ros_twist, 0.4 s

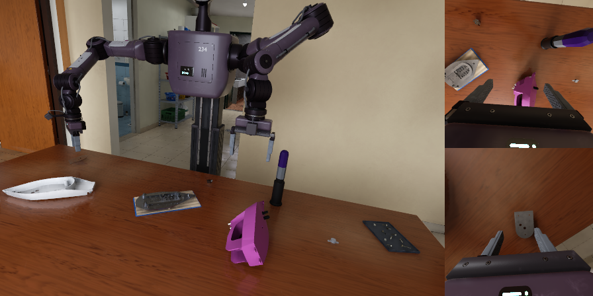R 328 -481 79, -1 0 -100, -59 -81 0, 66. L 419 320 217, 0 0 -100, 0 100 0, 110. Base. Camera 1187 418 493, -92 -23 -32, -27 96 8

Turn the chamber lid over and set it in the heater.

right_twist: {linear: {x: -0.019, y: -0.024, z: -0.058}, angular: {x: 0.00, y: 0.00, z: 0.00}}
right_gripper: {position: 0.066}
left_twist: {linear: {x: 0.001, y: 0.000, z: 0.000}, angular: {x: 0.00, y: 0.00, z: 0.00}}
left_gripper: {position: 0.110}
cmd_vel: {linear: {x: 0.000, y: 0.000}, angular: {z: 0.000}}
